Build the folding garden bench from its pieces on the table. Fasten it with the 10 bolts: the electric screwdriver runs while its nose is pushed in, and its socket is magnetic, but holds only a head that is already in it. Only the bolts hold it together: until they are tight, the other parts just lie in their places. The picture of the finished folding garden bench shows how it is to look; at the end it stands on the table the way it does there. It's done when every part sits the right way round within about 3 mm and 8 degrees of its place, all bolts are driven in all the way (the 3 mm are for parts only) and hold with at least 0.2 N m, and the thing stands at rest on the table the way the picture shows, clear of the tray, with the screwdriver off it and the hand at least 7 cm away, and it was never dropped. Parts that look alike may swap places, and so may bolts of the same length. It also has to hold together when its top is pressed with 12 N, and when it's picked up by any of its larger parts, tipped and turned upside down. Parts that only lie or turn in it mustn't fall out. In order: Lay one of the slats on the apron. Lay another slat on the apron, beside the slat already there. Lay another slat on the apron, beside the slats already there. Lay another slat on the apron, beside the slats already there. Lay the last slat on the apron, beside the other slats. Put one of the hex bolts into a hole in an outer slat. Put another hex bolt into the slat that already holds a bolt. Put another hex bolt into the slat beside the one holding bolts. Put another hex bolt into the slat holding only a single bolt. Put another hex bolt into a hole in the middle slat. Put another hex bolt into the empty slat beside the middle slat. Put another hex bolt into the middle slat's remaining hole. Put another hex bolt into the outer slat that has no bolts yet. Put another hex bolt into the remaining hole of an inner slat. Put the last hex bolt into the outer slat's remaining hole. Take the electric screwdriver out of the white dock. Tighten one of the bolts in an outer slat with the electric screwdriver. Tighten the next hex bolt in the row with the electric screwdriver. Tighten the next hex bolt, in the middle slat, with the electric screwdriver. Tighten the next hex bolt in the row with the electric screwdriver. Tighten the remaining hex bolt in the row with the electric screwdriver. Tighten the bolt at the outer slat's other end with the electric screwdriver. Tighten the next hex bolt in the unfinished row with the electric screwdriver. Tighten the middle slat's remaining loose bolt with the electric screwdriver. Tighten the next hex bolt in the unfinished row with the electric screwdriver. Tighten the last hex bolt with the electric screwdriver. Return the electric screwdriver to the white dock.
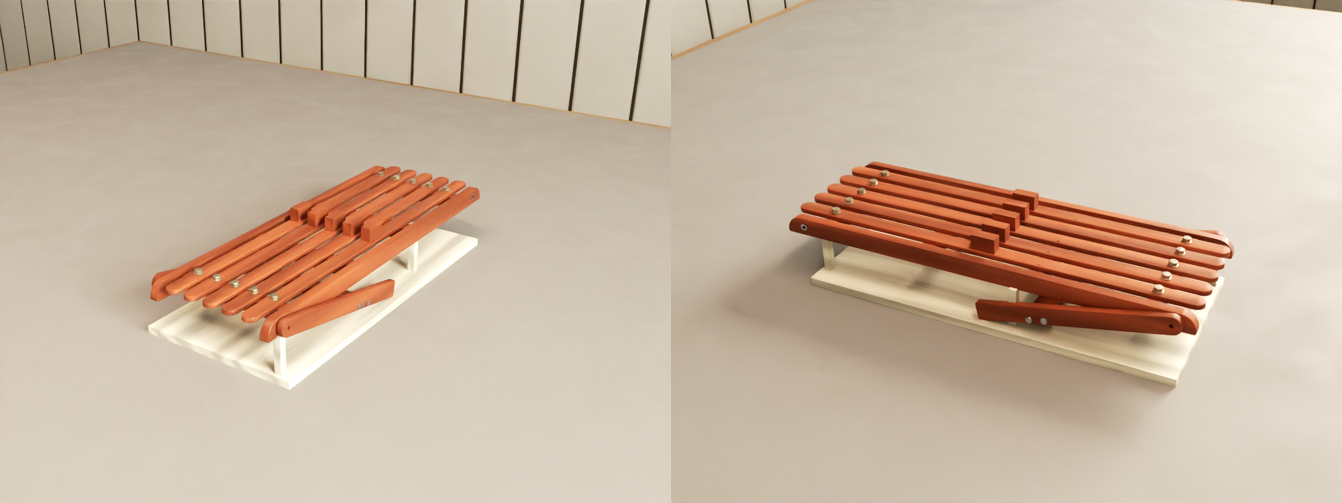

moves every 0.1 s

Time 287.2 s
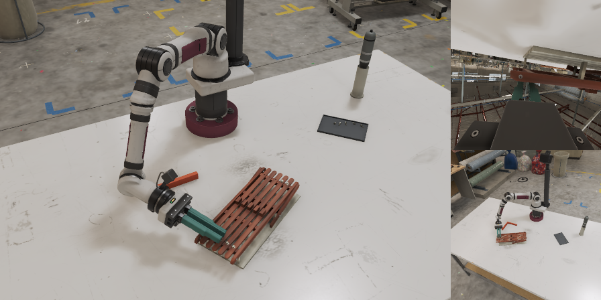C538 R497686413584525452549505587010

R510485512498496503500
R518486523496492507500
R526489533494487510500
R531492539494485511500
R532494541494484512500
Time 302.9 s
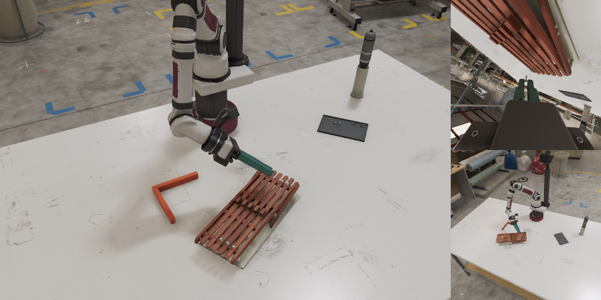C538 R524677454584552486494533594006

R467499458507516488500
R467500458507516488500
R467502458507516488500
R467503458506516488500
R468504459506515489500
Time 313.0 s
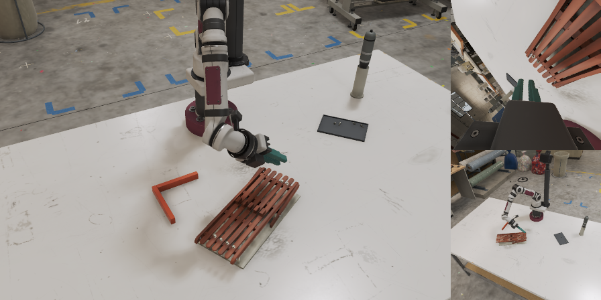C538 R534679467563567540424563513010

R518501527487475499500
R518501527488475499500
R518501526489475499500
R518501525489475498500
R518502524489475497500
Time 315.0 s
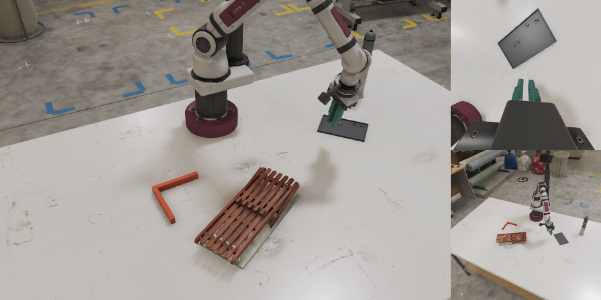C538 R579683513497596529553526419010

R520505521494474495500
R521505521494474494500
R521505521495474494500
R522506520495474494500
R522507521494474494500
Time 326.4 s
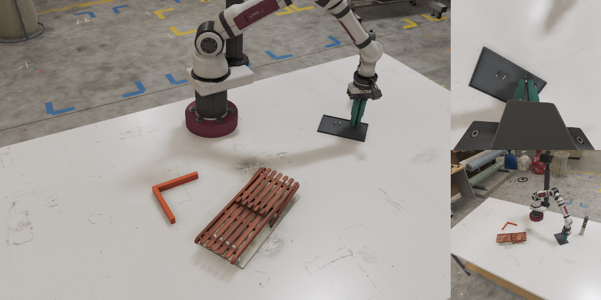C538 R605699536500600503600500505006

R491481493503513505500
R487486490504520507500
R485490489506524509500
R484492488506525509500
R484493488506525509500
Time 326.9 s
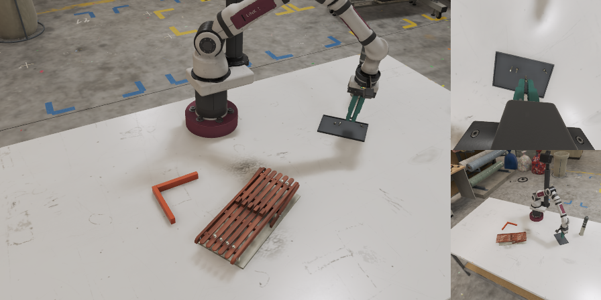C538 R598692530491599513595512470006

R484493489507524509500
R484494488507524509500
R484495488506525509500
R485494488506524509500
R486494488507524509500
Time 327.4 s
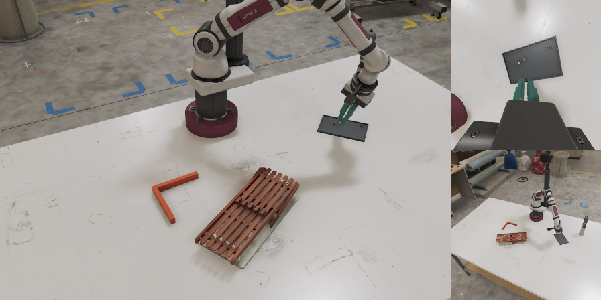C538 R589689523487594531568532434006

R486495489507524509500
R486495489507524509500
R487494488508524509500
R487494488508524509500
R488494488508524509500
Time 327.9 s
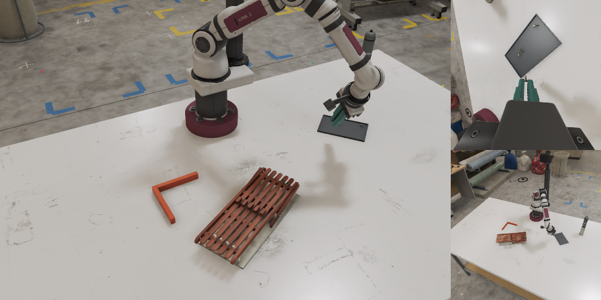C538 R580686516492586550526551418006

R488495488508524509500
R488495488508524509500
R488495487509523509500
R487495487509523508500
R487496487509524508500
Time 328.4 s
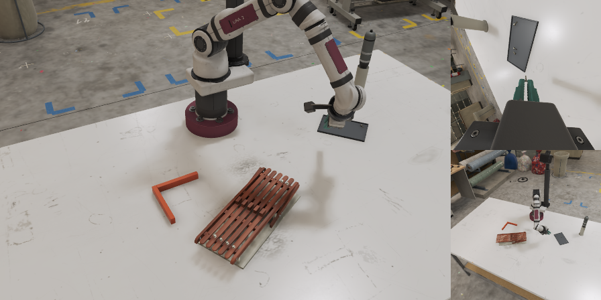C538 R572684510506576565480564426006

R488496487509523508500
R488496487510523508500
R488496487511523508500
R488496487511523508500
R488497486511523507500
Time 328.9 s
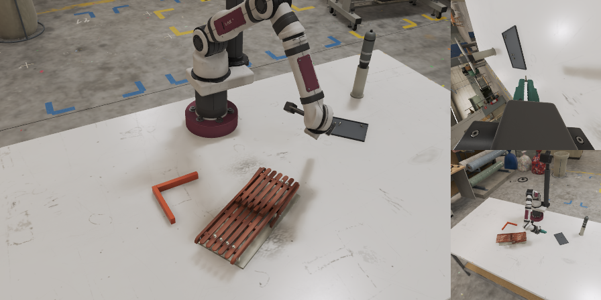C538 R564681504527565571443571457006

R489498486511523507500
R489497486511522507500
R489497485512522506500
R489497485512523506500
R490498484513523506500
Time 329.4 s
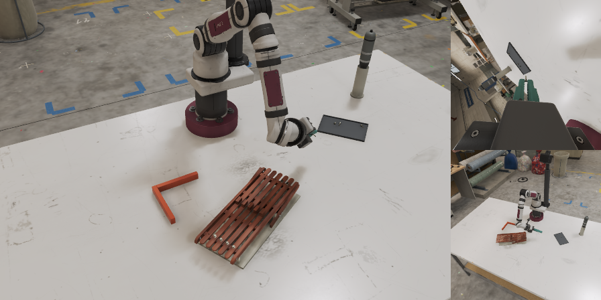C538 R557680497551553567426567503006

R490498483513522505500
R489499483513522504500
R488500483513523504500
R488500483513523504500
R488499483514522503500
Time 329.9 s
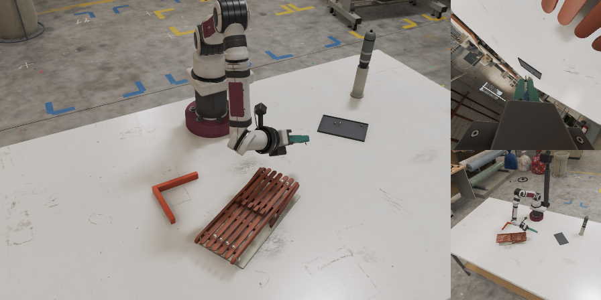C538 R551679489574542552434555550006

R488499483514522502500
R488500483514522502500
R488500482514522502500
R487500481514523501500
R487501481514523500500
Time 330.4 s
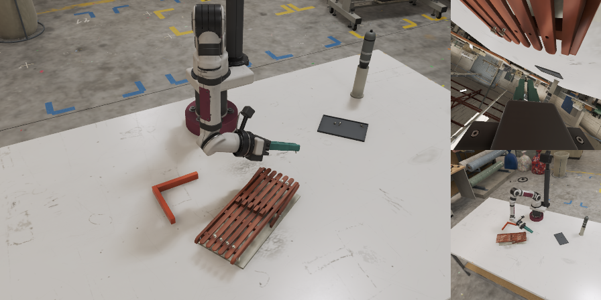C538 R544678481591534526462535586006

R487502481515522499500
R487502481515522499500
R486502481514523498500
R485503481513523497500
R486503481513521497500
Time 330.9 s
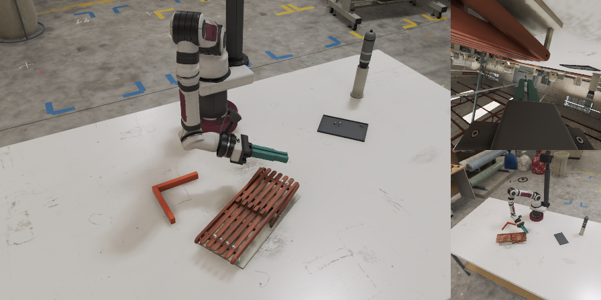C538 R538679471596527494504510599006

R488503482512519497500
R490505486510516497500
R491507489508513498500
R494510492504508499500
R498511496502504500500
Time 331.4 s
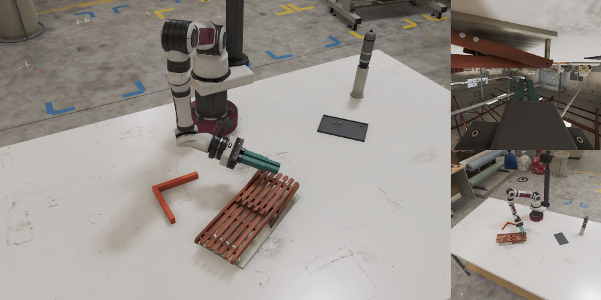C538 R533682464593525473530492595006

R500507499
hold
hold
hold
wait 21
R499501499
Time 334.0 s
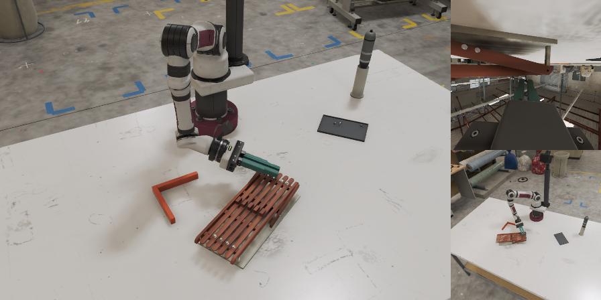C538 R533684464593525472531492595006

R499503498
R499503498
R500502499
R500502500
R500502500
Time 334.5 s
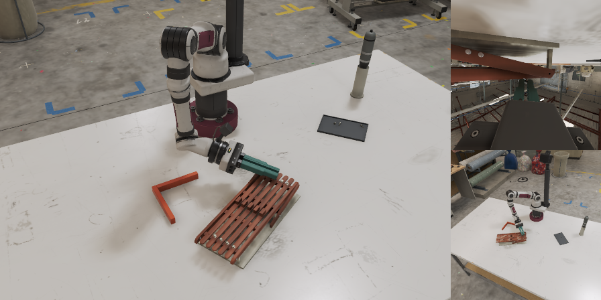C538 R533685463593525472531492595006

hold
R500501500
R500501500
R500502500
hold
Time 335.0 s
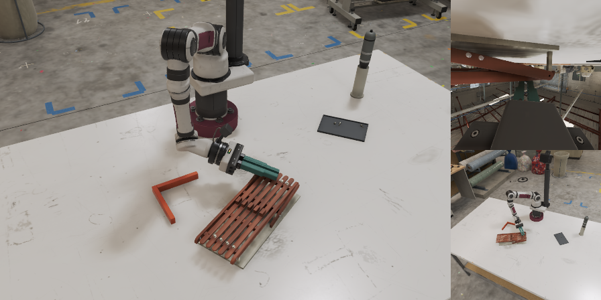C538 R533686463593525472531492595006

R500502500
hold
R500502500
hold
R500501500
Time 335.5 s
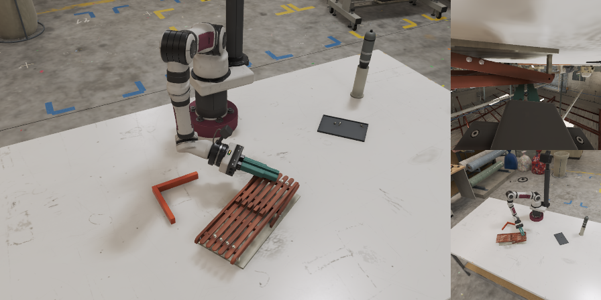C538 R533687463593525472531492595006

R500501500
R500502500
hold
hold
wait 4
R500500500500500500514
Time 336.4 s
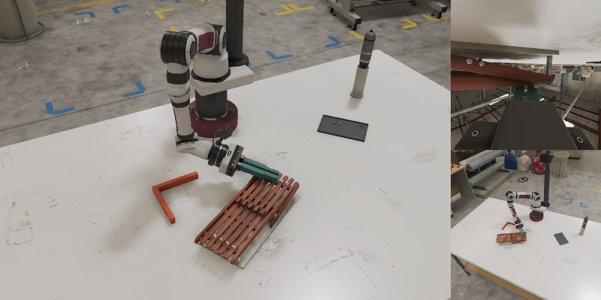C538 R533687463593525472531492595006

R500500500500500500505
hold
hold
hold
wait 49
R500498500
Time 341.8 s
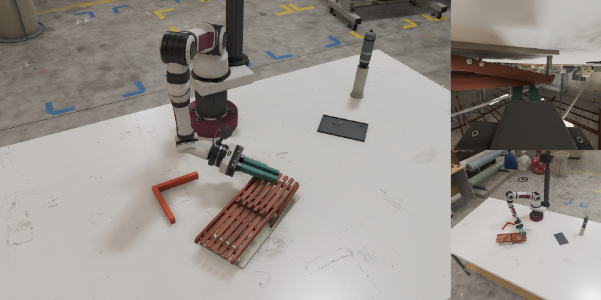C538 R533687463593525472531492595011

R500494500
R502489502499498501500
R504485506497493501500
R508486512494487502500
R511491518491480503500
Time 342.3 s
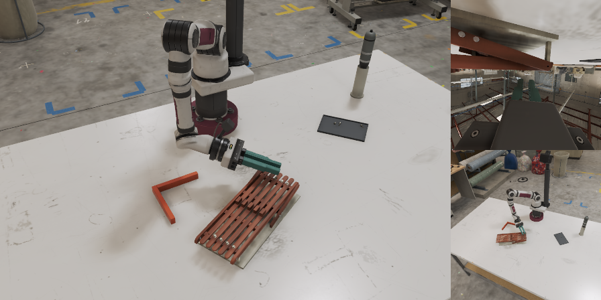C538 R534682466594526480522497598011

R513495522490477504500
R513496523489475504500
R513496523489475503500
R512496523489475502500
R512497524488475502500
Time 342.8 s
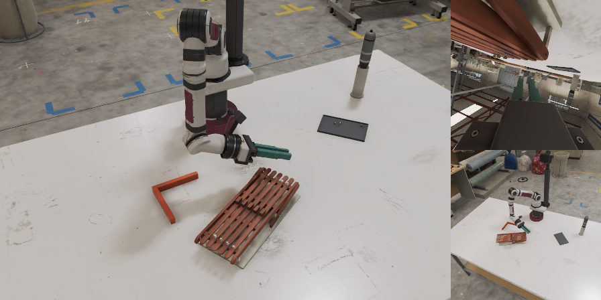C538 R540680477593532517477517596011

R512498523488475502500
R511498522488475501500
R511498521488475500500
R511498521488476499500
R510499521488476499500
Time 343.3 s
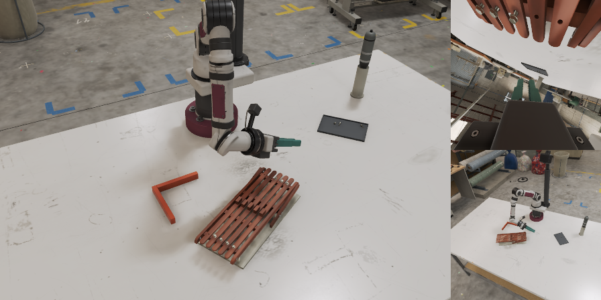C538 R546679488576542549436536568011

R509500520488476499500
R509501520488476498500
R509501519488476498500
R509501518488476497500
R508502519488475497500
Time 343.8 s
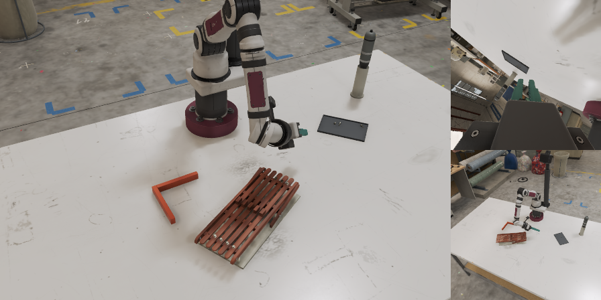C538 R551680498550555567416549523011

R508502518488475496500
R509501517489476496500
R509501517489476496500
R509502517489476495500
R510503516489476494500
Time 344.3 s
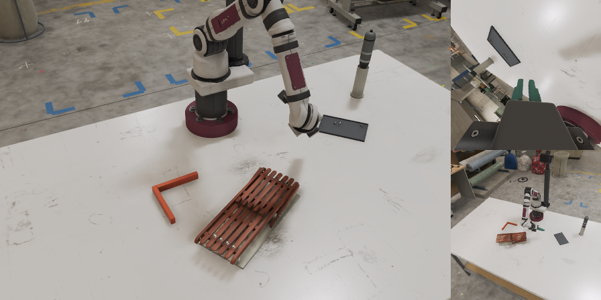C538 R556681506521568570421554472011

R510503516490476494500
R510503516490476494500
R510503516490476493500
R510504515490476493500
R511504515490476493500
